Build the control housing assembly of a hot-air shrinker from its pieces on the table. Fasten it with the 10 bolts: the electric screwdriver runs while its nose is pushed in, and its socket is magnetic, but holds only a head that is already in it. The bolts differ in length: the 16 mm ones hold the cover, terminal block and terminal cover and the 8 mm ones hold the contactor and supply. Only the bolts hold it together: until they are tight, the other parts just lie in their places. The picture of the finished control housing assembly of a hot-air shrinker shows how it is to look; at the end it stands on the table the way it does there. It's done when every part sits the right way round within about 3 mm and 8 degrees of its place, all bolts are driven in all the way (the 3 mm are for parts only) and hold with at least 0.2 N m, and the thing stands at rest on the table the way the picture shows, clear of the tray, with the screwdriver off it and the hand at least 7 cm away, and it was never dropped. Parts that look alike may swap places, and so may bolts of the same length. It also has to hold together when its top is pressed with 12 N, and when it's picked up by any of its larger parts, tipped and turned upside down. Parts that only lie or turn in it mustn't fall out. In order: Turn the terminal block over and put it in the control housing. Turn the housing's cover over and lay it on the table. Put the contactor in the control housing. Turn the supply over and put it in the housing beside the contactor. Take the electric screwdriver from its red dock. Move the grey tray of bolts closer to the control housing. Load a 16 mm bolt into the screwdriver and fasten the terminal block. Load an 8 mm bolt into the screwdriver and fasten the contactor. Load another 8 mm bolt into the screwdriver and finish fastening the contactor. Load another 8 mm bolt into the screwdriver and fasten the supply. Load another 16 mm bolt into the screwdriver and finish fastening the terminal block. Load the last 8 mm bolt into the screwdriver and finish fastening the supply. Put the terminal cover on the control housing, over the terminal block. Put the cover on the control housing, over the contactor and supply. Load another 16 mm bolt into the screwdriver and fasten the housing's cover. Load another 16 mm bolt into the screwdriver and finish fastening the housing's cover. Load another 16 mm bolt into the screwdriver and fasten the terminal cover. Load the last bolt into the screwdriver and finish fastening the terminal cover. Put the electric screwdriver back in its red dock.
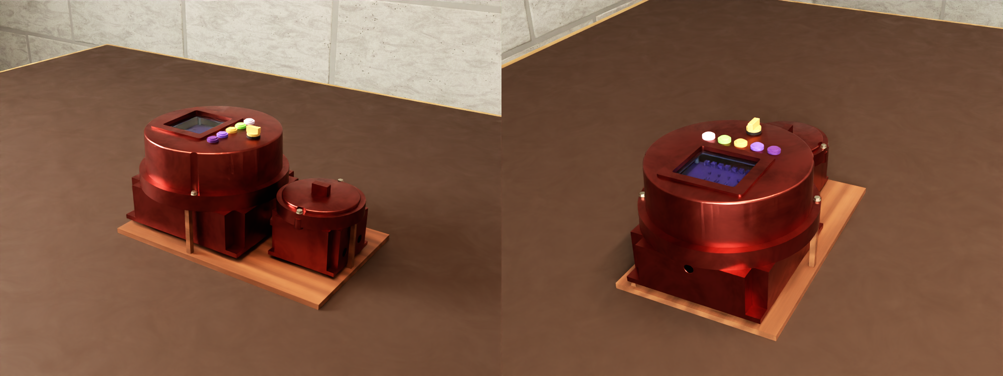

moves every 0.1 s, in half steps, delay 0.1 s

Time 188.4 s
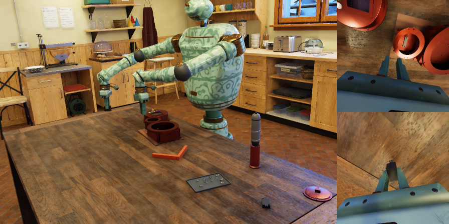C517 R391641747500600500490500401023e448559784 L458634669500600500539500408020e516569624

R566482424500490500500 L552500416
R568488421498488499500e495490491 L555498416
R567492416500488497500 L556496417
R567494416500490497500 L557496416
R567490420500490500500 L557500413
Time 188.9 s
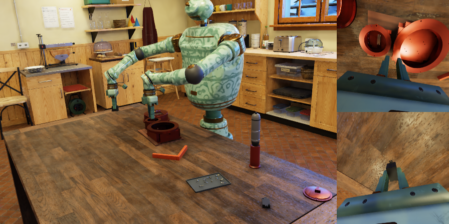C517 R407638728500600500499500400023e447557783 L470633649500600500539500408020e527568606

R567486420500490500500 L556500414
R568486418498488499500 L555500419
R566488417498488499500 L555500416
R565490416500490500500 L554500413
R563490418500490500500 L554500413
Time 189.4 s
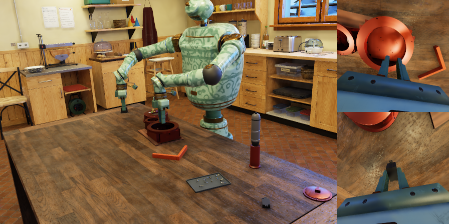C517 R426635703500600500510500400023e443559769 L486633624500600500539500408020e550566587

R565488419498488499500 L557500413
R565488419498488499500e492496428 L560500412
R565488419500490500500 L560498415
R566488417500490500500 L559498414
R569488417500488500500 L556500414
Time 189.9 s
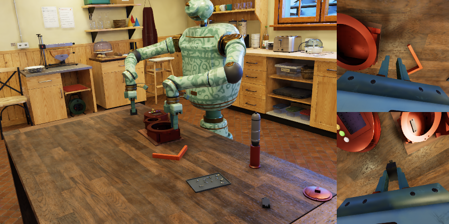C517 R444632681500600500520500402023e442559749 L502633601500600501539501408020e572563579

R569490420500488500500 L555502416
R568490421498490499500 L553500417
R569490420498490499500 L553500422
R569488420498488499500 L549502427
R568488421497488500500 L538502441
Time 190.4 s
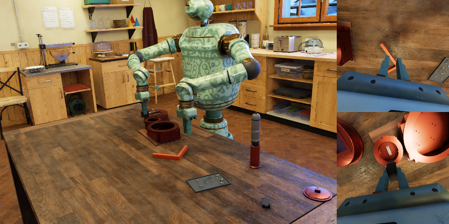C517 R460630661500600500528500404023e446559731 L515634581500600501539501408020e585560577

R564488423499490502500 L525502461
R564488423500490500500 L512500481
R564488420498488499500 L505500494
R560492425497490500500
R554496433497492500500
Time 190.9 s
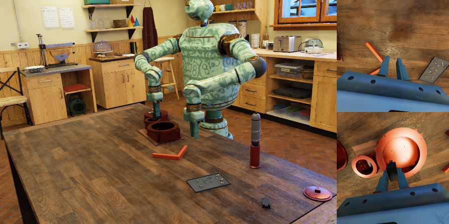C517 R480627637501600500540500408023e461559704 L521634571500600501539501408020e590559577

R537508455497494500500
R515520481
R500524497
R498520503500500500500
R500510503
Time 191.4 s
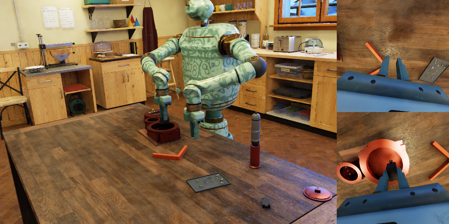C517 R486631630500600499543499409023e468562699 L521634571500600501539500408020e590559577

R502504501
hold
hold
hold
hold
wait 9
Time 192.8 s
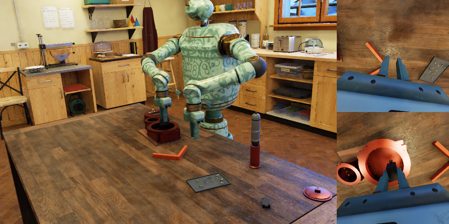C517 R486632630500600500543500409023e468562699 L521634571500600501539500408020e590559577

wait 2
R502506501
R500518503
R500532503500500497500
R499542502
R500546500
R502544501
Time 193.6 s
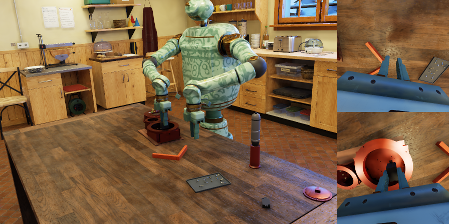C517 R486640630502600500543499409023e470568699 L521634571500600501539500408020e590559577

R502532501
R500520500
R500512500
R503510500
hold
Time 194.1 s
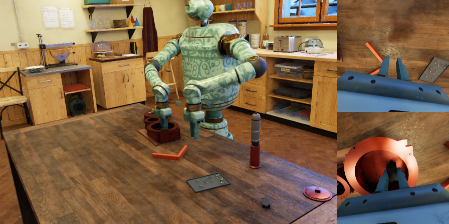C517 R486647630501600500543499410023e472571699 L521634571500600501539500408020e590559577

hold
hold
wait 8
R499500502
R500504503
R502508501500498503500
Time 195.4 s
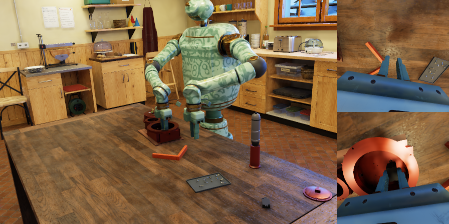C517 R486648630501600500542499409023e473571699 L521634571500600501539500408020e590559577

R502506501
R503504500500500500500
R502504501
R500502500
R500502500
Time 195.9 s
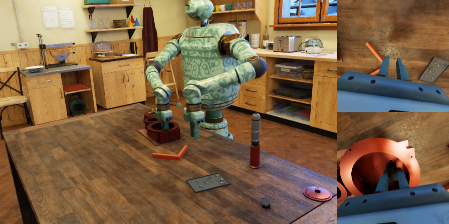C517 R486649630501600500543499410023e474572698 L521634571500600501539500408020e590559577

R500502500
R500502500
R500502500
R500502500
R500504500
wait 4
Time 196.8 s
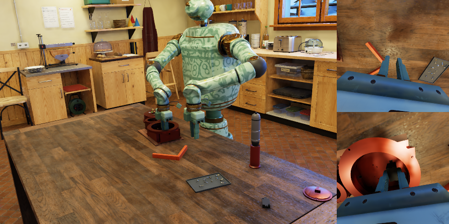C517 R486650630500600500543500410023e474573698 L521634571500600501539500408020e590559577

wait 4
R501502498
hold
hold
hold
R503502500
hold
R504502501
R503502502
R500502503
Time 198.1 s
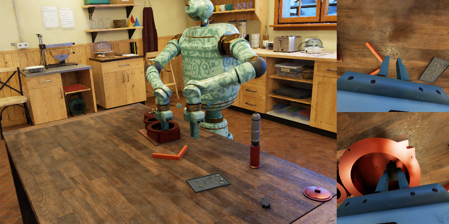C517 R487650630500600500543500410023e474573698 L521634571500600501539500408020e590559577

hold
R499502502
R498502499
hold
hold
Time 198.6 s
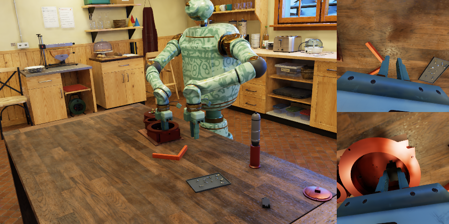C517 R486650630501600500543500410023e474573698 L521634571500600501539500408020e590559577

R500504500
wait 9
R498504499
R500504497
hold
R502504497
R506502499
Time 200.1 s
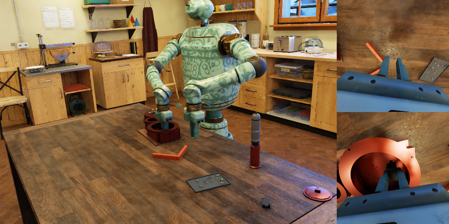C517 R486650630500600500543500410023e475573698 L521634571500600501539500408020e590559577

R504502501
R505502504
R502502504
R501502506
R499502504
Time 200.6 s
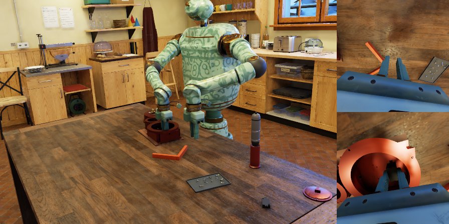C517 R487650630500600499543499410023e474573699 L521634571500600501539501408020e590559577

R496502502
R497502500
R497502498
R500504497
R501504498
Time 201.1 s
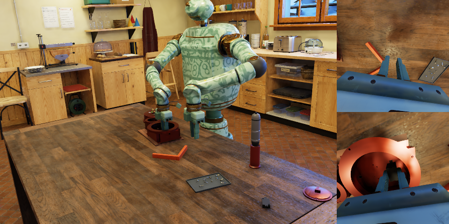C517 R486650630501600500543500410023e474573698 L521634571500600501539500408020e590559577

R502504501
hold
hold
hold
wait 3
R503504500500500500515
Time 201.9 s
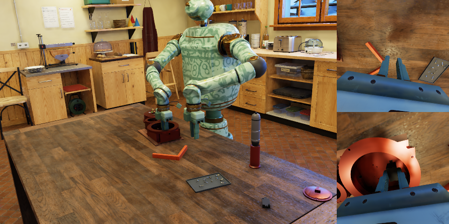C517 R486650630500600500543500410023e474573698 L521634571500600501539500408020e590559577

R503504500500500500505
hold
R500500500
hold
R500492500
R500482500
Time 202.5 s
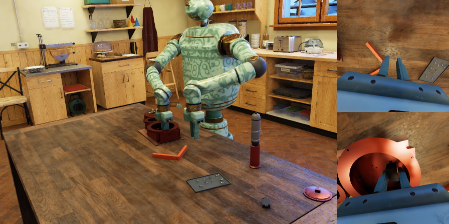C517 R487650630500600500543500410028e474573698 L521634571500600501539500408020e590559577

R500470500
R499460502
R499448502
R499442502
R502452501
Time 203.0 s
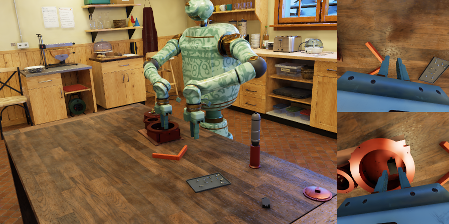C517 R486638630500600499543500410028e470567699 L521634571500600501539501408020e590559577

R502468501
R500484500
hold
hold
hold
hold
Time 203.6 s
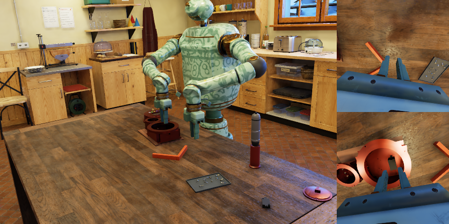C517 R486634630500600500543500410028e469564699 L521634571500600501539500408020e590559577

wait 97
R503496502500498500505 L502496501
R506490505500490500500 L502484501
R511478511500482500514 L502470501
R524462521500466500500 L500448500
R534446531500450500511 L501428498
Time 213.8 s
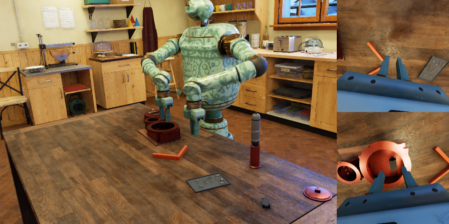C517 R488631631500600500552500415047e467563699 L521630571500600501539500408020e591558577

R544434539500438500500 L503414500
R548426542500432500500 L503408500
R549424545503430500500 L503412500
R549422545503428500500 L502424501
R550422543503428500500 L499446502
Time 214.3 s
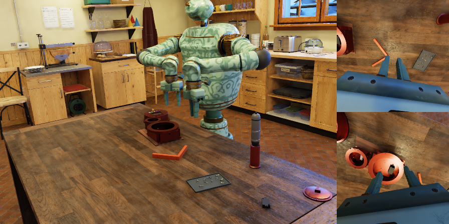C517 R502610643500600499594500465058e460552703 L521605571500600500539500408020e594549576

R549422541501430498505 L499466502
R546428535501436498500 L502484501
R538440529502446501497 L502494501
R527458521502462501500
R517474513503476500500e504492495
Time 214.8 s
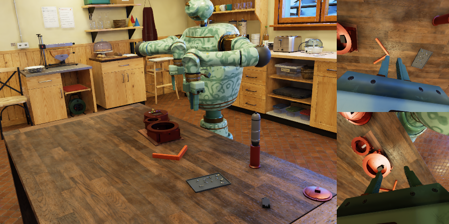C517 R512593652500600499599500517060e460542702 L521601571500600501539500408020e594547576

R510488507501488498500
hold
hold
hold
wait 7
B500503500
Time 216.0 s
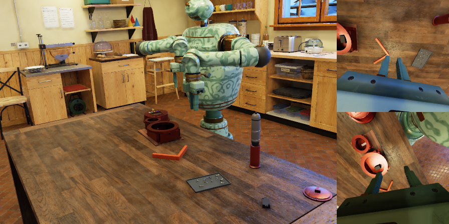C517 R513592652501600500597499522060e460542702 L521601571500600501539500408020e594547576

B500508500
B500513500
B501518500
B501523500
B500527499
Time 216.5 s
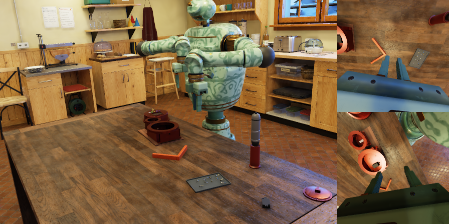C517 R517592647501600500597499522060e463542698 L524601566500600500539500408020e596547571

B500531499
B501536500
B501540500
B501542499
B501546499
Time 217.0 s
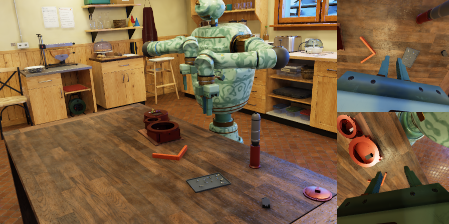C517 R528592629501600500598499522060e475542679 L535601547500600501539500408020e608547552

B501549500
B501550500
B501551499
B501554499
B501554499
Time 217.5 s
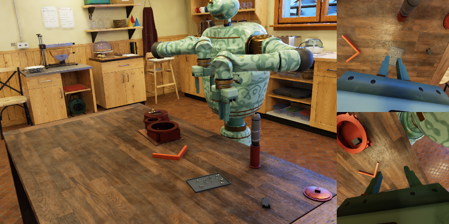C517 R542592606501600500598499522060e489542656 L549601524500600501539500408020e622547529

B501555499
B501554500
B501554500
B501552499
B501551499
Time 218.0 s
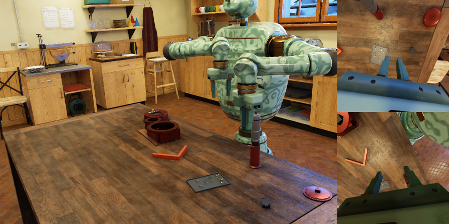C517 R557592581501600500598499522060e504542631 L564601499500600501538501408020e636547503

B501549500
B501547500
B501544499
B501541499
B501537500
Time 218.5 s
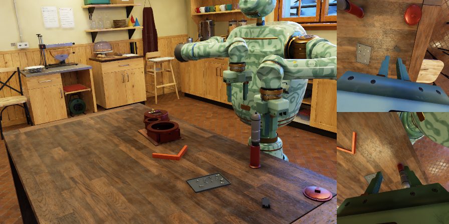C517 R570592560501600500598499521060e517542610 L577601478500600501538501408020e649547482

B501533500
B501529500
B501524499
B500520499
B500515500
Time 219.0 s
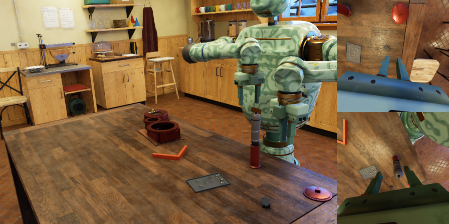C517 R577592547501600500598499521060e524542597 L584601465500600501538501408020e656547470

B500509500
B500504500
hold
hold
hold
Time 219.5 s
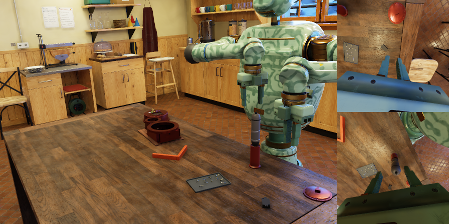C517 R578592545501600500598499521060e526542595 L585601464500600501538500408020e658547467

hold
hold
hold
hold
hold
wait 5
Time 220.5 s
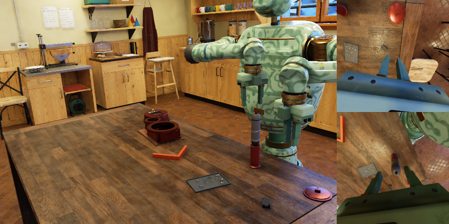C517 R578592545501600500598499521060e526542595 L585601464500600501538500408020e657547467

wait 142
L500500500500500500504
L496508502500494500500
L491522506500484500510
L484544511500468500500
L478568513500454500503
